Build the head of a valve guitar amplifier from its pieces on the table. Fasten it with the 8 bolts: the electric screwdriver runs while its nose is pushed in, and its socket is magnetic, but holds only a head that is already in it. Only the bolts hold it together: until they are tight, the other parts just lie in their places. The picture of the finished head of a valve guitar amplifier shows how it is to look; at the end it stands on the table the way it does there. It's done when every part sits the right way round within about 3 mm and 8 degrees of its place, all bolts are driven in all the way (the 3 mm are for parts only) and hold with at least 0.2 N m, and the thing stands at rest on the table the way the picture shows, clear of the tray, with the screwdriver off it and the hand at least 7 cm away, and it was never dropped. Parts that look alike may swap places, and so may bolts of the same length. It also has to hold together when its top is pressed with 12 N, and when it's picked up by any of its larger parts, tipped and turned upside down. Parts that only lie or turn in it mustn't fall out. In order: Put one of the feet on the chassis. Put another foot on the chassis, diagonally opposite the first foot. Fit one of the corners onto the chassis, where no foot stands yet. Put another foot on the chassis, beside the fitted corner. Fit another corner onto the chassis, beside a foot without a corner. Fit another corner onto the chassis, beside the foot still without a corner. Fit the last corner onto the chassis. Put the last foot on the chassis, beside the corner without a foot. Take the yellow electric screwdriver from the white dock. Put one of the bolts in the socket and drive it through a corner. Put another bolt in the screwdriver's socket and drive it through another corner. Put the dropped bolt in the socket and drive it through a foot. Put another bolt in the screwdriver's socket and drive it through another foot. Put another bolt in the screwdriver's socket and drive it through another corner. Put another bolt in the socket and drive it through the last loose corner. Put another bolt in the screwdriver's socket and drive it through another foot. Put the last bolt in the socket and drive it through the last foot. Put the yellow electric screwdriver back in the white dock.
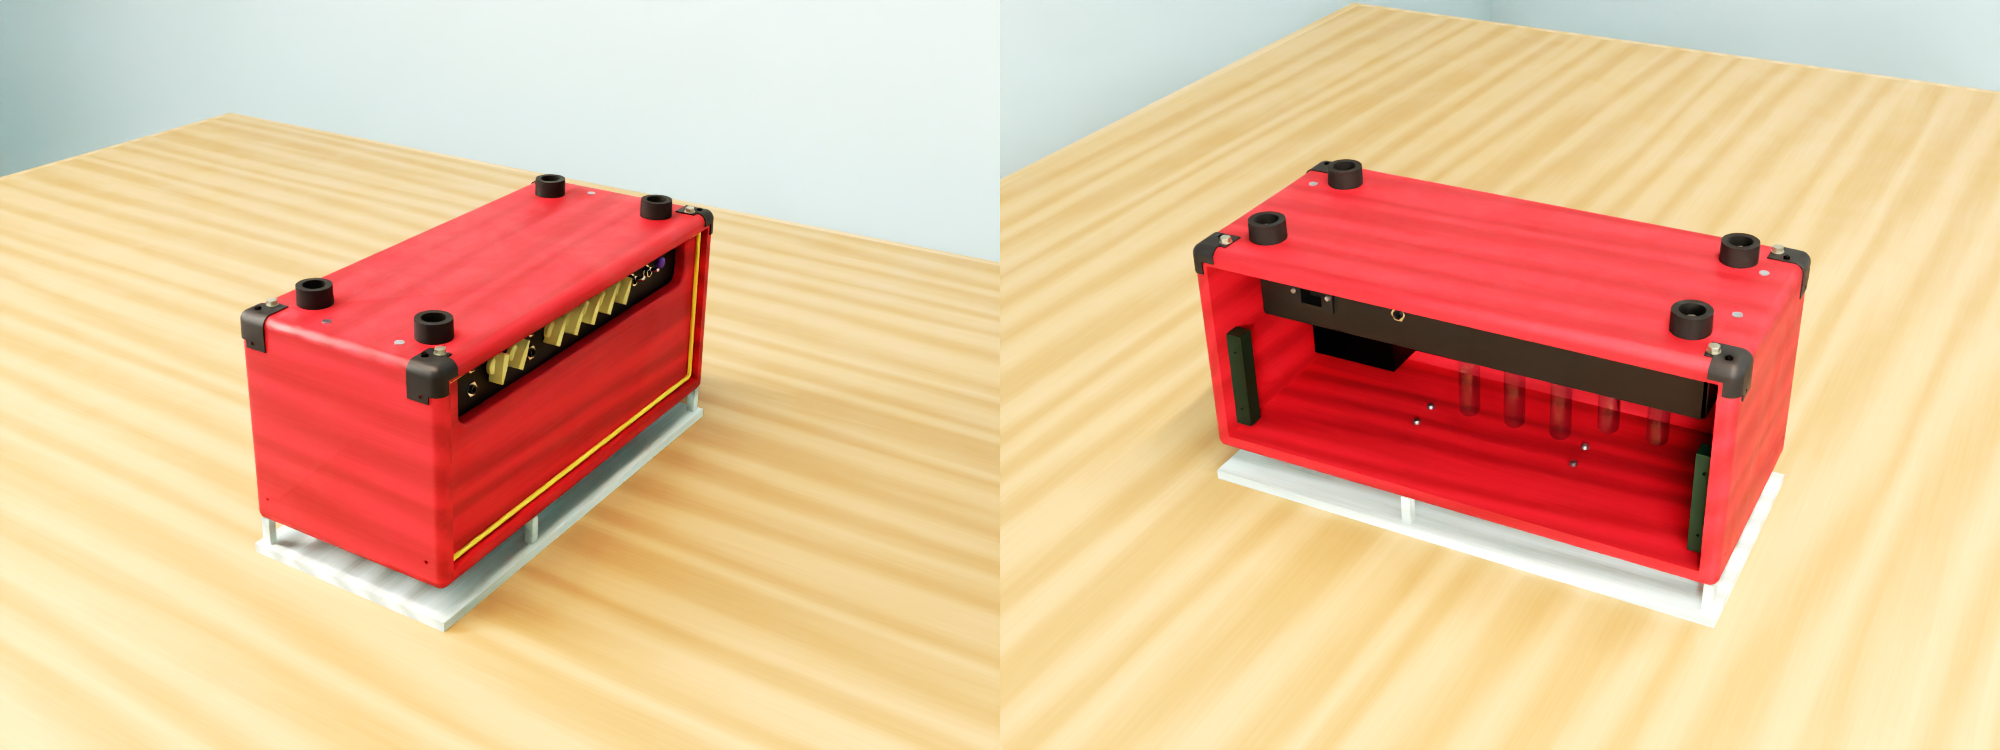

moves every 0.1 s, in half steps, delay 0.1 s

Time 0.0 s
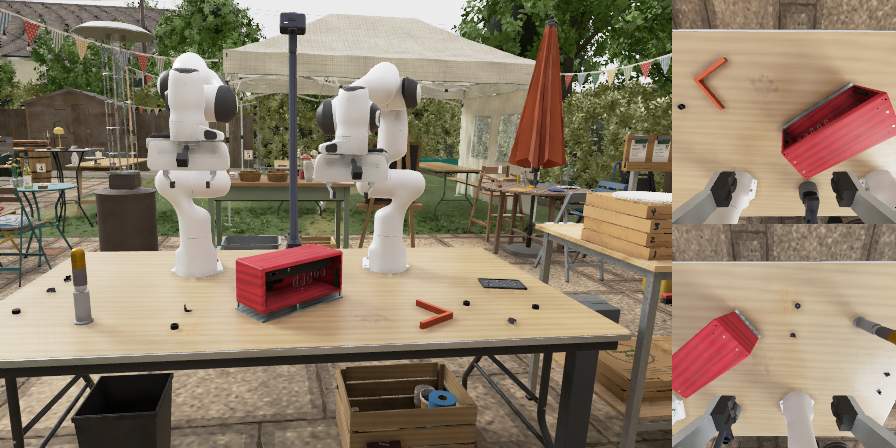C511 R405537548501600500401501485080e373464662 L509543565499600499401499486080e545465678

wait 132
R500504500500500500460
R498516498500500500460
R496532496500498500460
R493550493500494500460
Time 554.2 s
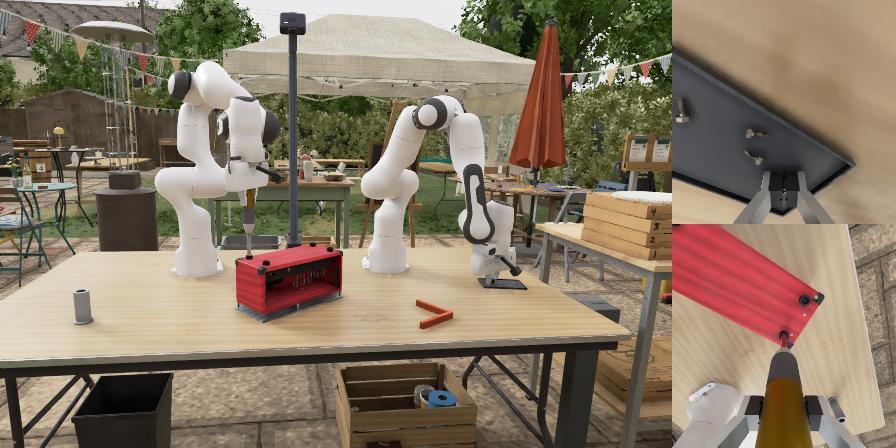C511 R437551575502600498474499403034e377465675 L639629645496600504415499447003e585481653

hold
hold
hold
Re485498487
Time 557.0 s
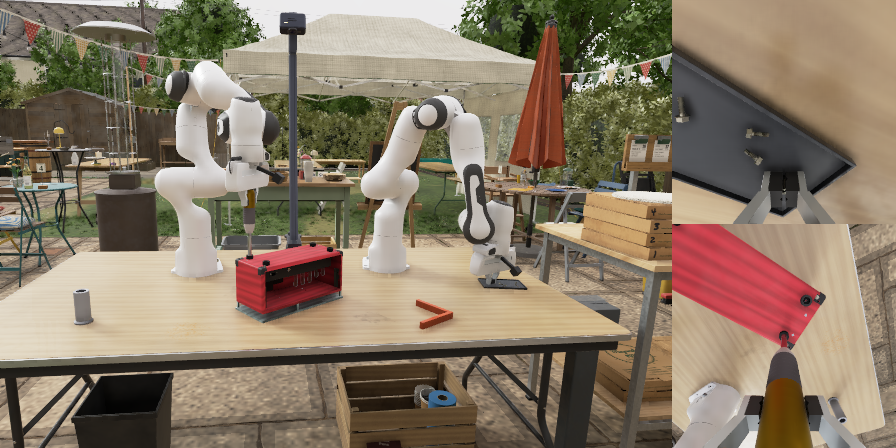C511 R437551576502600498474498403034e375465674 L639629645496600504415499447003e585481653

R500510504
hold
hold
hold
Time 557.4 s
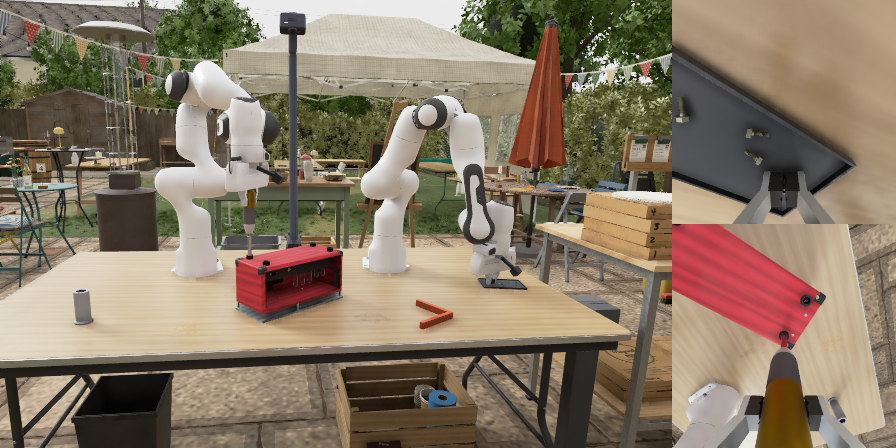C511 R437551576502600498474498403034e375465674 L639629645496600504415499447003e585481653

Re491498487
hold
R500512502
hold
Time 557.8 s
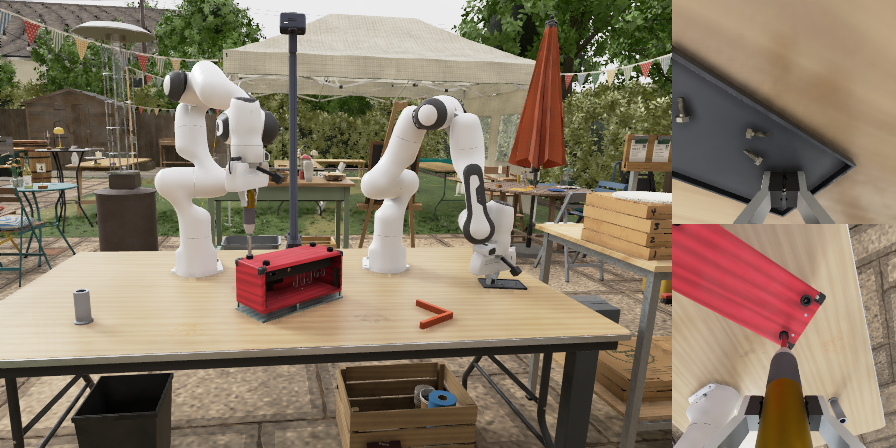C511 R437552576502600498474498403034e374465674 L639629645496600504415499447003e585481653

hold
hold
hold
hold
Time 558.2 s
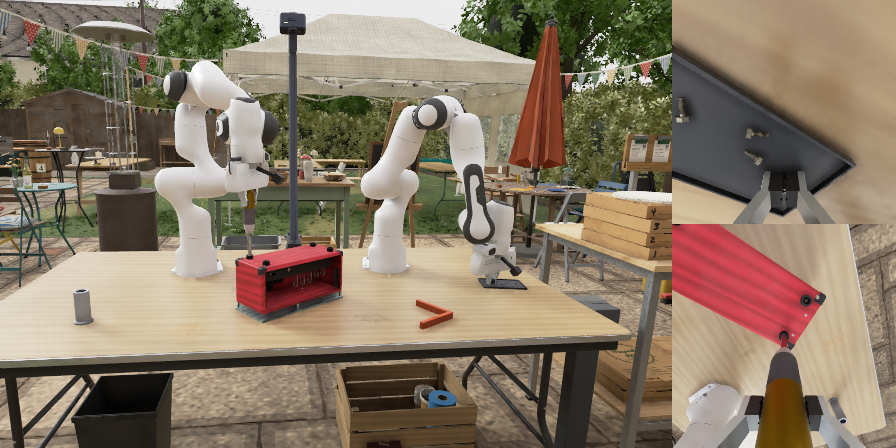C511 R437552576502600498474499403034e374465673 L639629645496600504415499447003e585481653

hold
hold
hold
hold
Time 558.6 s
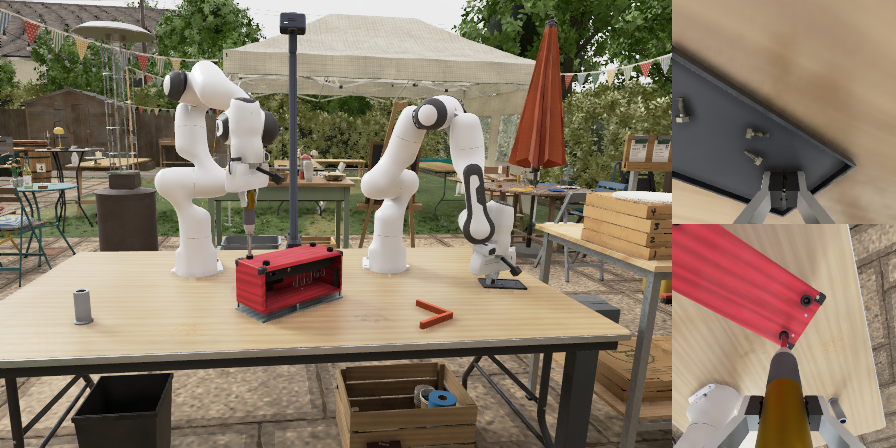C511 R437552576502600498474499403034e374465673 L639629645496600504415499447003e585481653

R502510504
hold
hold
R500510504
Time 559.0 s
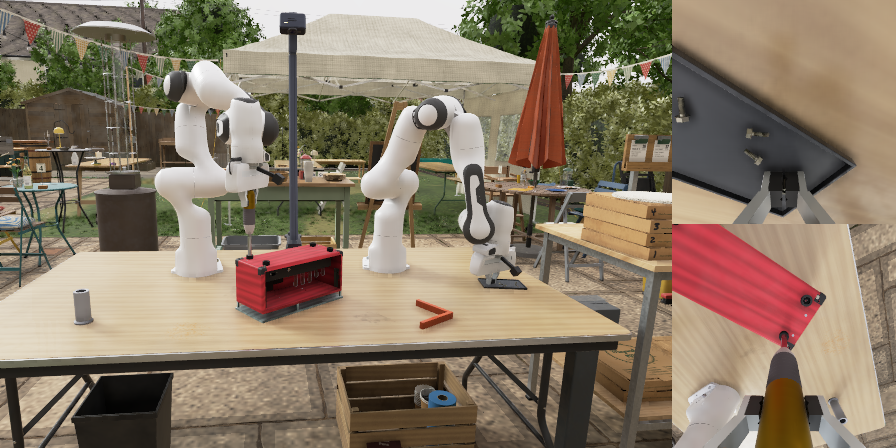C511 R437552576502600498474498403034e374465673 L639629645496600504415499447003e585481653

hold
R500512504
hold
hold
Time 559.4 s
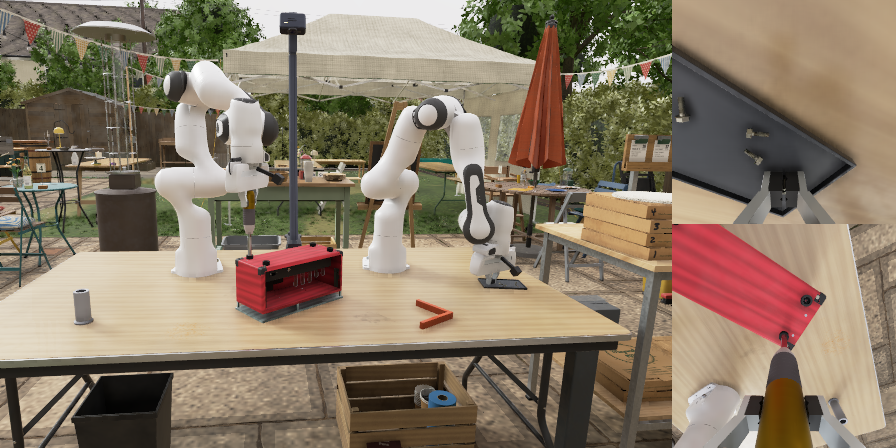C511 R437552576502600498474498403034e374465673 L639629645496600504415499447003e585481653

hold
hold
hold
R502512502
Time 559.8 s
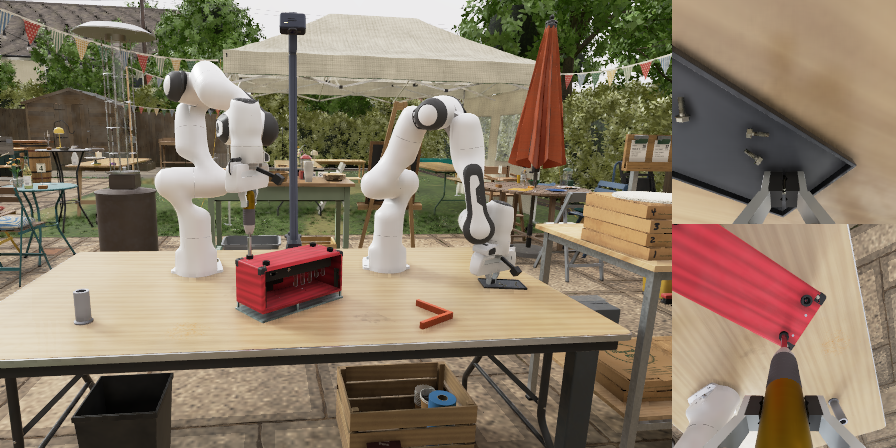C511 R437552576502600498474498403034e374465673 L639629645496600504415499447003e585481653

R502514502
R500516504
R500518504
hold
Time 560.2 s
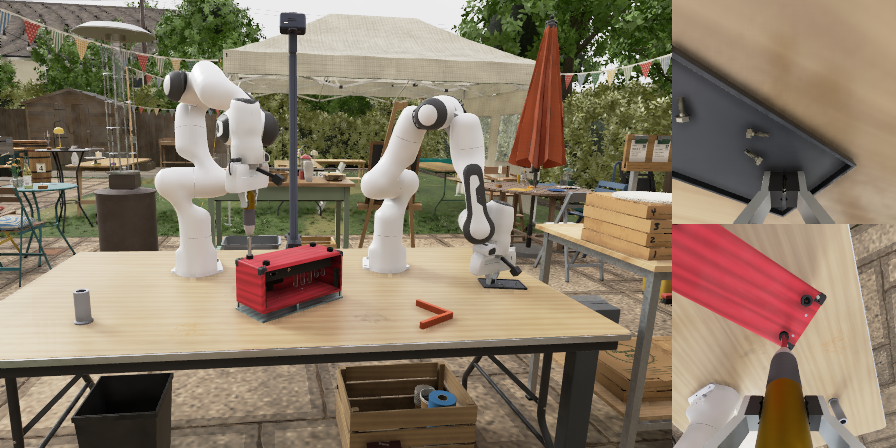C511 R437552576502600498474499403034e374465673 L639628645496600504415499447003e585481653

hold
R500520504
hold
hold
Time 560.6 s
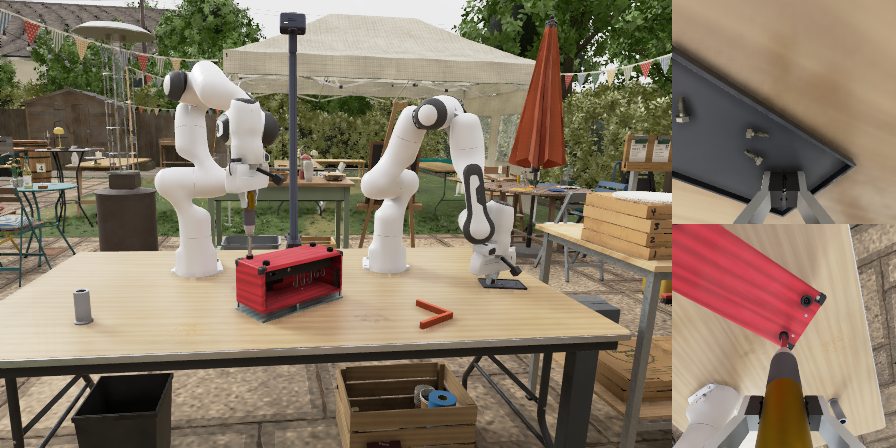C511 R437552576502600498474499403034e374465673 L639629645496600504415499447003e585481653

R500518504
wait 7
Re495498487
hold
hold
hold
